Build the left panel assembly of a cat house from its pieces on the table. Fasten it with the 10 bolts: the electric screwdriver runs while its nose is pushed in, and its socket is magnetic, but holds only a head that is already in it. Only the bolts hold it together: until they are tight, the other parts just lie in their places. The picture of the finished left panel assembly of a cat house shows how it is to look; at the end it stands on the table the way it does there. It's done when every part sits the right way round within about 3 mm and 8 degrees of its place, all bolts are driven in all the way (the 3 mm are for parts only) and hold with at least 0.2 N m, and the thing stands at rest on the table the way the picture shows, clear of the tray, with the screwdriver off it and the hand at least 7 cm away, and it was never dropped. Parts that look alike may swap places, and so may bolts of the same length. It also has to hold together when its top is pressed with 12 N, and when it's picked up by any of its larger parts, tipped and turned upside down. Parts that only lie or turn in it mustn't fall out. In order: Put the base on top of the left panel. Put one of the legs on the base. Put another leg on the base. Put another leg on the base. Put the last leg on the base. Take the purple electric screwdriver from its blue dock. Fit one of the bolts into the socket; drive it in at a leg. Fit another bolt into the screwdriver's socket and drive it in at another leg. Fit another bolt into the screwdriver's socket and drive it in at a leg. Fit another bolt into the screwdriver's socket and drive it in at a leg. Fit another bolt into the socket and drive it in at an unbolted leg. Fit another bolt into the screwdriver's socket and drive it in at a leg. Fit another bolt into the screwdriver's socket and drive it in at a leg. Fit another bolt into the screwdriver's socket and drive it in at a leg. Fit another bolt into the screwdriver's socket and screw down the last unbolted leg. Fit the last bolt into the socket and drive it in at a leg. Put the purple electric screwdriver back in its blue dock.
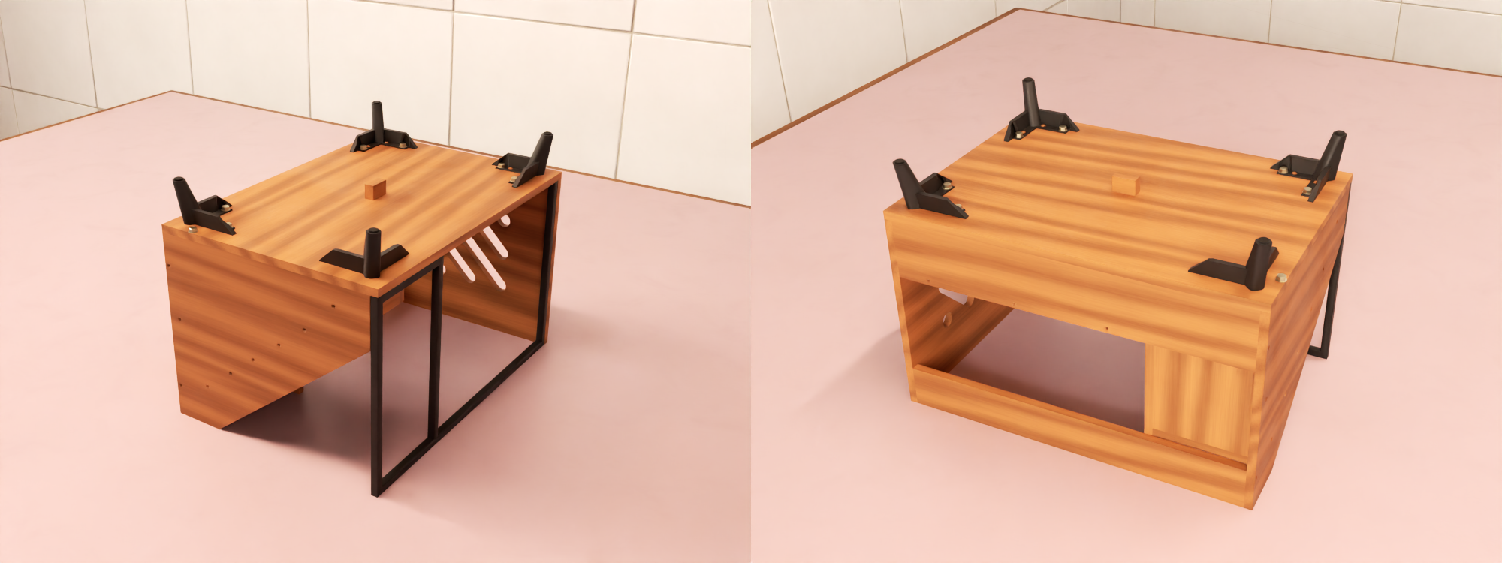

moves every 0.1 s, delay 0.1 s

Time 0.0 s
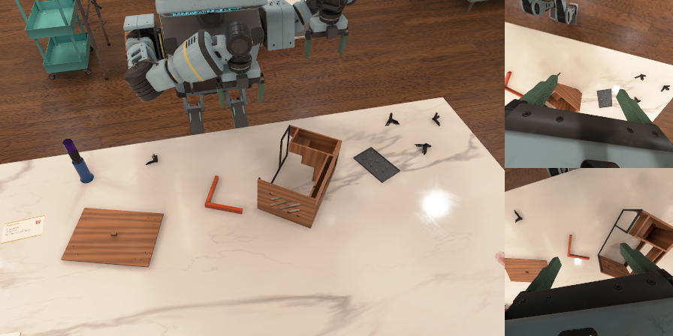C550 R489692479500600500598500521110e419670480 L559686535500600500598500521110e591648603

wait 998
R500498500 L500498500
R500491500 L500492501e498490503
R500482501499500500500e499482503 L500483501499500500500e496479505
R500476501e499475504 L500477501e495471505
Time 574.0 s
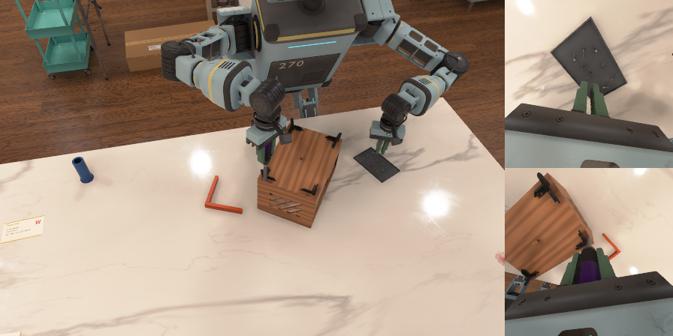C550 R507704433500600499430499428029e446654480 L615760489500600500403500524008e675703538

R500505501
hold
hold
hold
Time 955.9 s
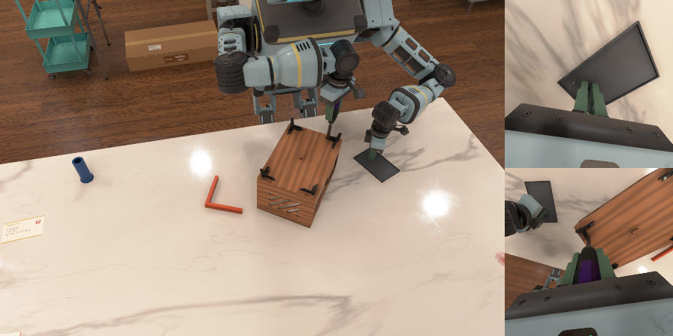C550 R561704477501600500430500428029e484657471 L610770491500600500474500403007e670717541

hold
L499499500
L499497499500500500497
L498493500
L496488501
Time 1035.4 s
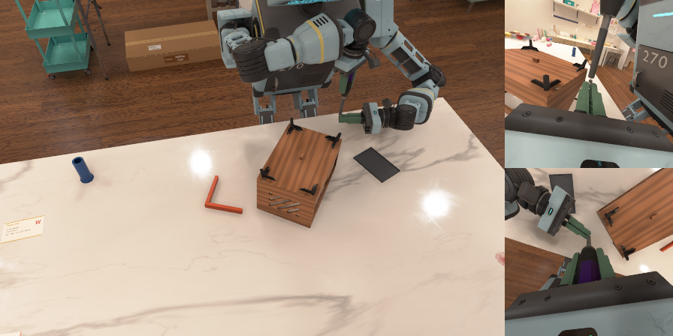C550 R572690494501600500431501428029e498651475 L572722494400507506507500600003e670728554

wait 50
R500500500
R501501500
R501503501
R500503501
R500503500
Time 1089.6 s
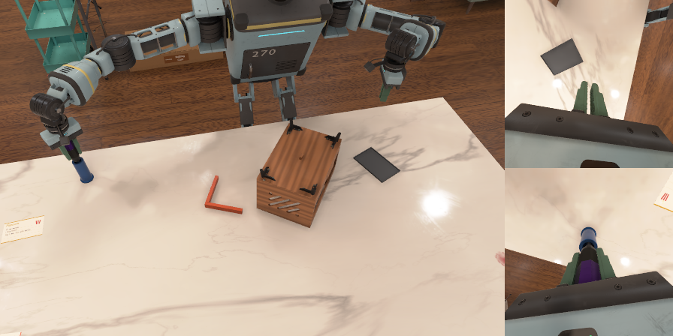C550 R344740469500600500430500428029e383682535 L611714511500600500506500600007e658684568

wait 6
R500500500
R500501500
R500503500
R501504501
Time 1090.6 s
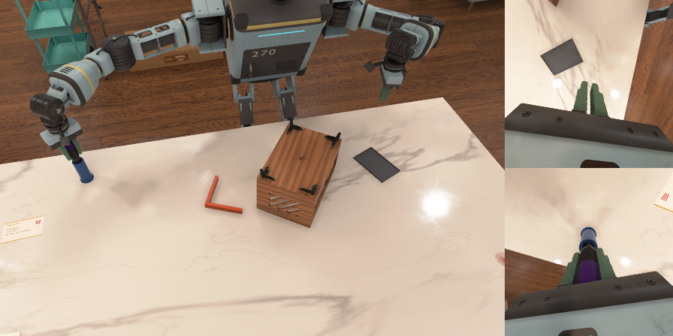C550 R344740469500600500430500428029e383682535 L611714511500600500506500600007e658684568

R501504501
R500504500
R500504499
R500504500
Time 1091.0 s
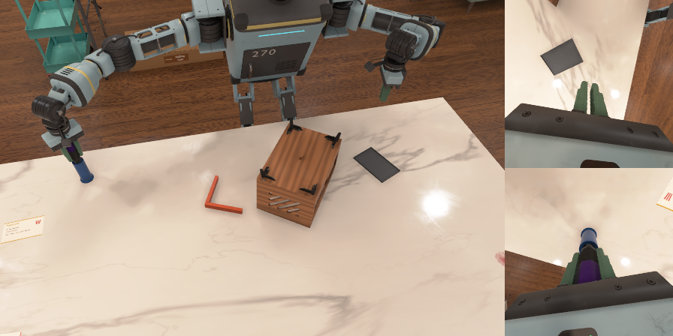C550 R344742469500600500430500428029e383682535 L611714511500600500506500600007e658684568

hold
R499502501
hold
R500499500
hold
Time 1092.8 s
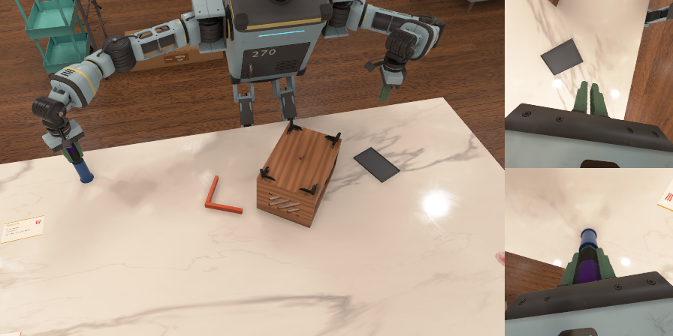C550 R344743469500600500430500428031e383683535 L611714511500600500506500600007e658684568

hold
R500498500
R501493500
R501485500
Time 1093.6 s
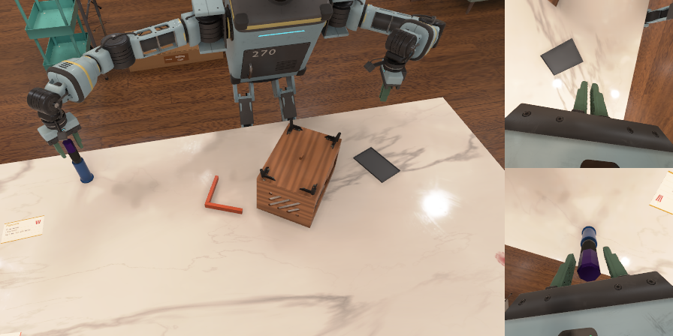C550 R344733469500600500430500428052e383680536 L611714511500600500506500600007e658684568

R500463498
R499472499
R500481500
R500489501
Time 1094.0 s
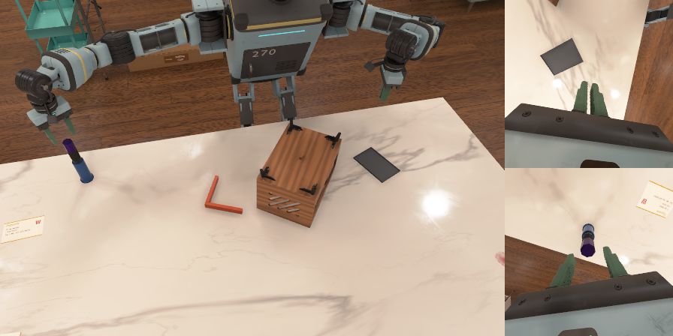C550 R344717469500600500430500428052e385675532 L611714511500600500506500600007e657684568

hold
hold
hold
R500500500
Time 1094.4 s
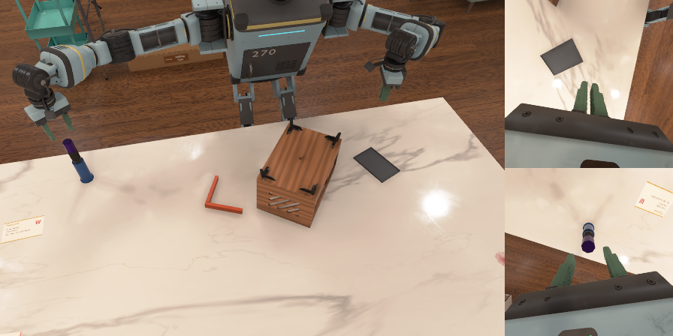C550 R344714469500600500430500428052e385674532 L611714511500600500506500600007e657684568

hold
hold
hold
hold
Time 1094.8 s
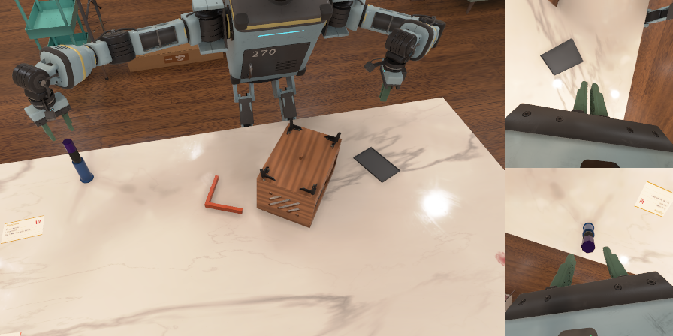C550 R344714469500600500430500428052e385674532 L611714511500600500506500600007e658684568

hold
hold
hold
hold
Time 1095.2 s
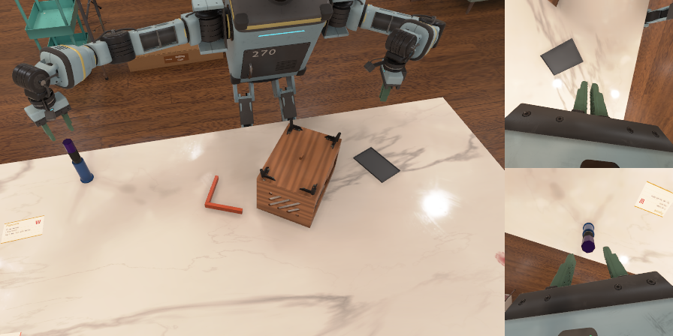C550 R344714469500600500430500428052e385674532 L611714511500600500506500600007e658684568

done
